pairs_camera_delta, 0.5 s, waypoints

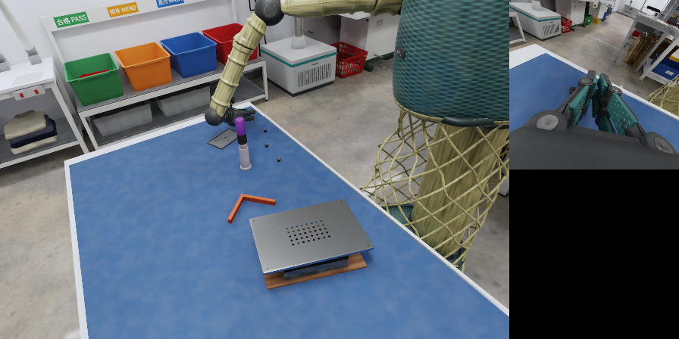R -19 -268 1602, 67 -15 72, 71 39 -58, 6. Base. Camera 831, -9 -78 -61

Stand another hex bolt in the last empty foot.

position x=-6 y=-22 z=+37 rotation rx=+0.0 ry=-0.1 rz=+0.0 grip=-6 | base forward=+0 left=+0 turn_left=+0.0
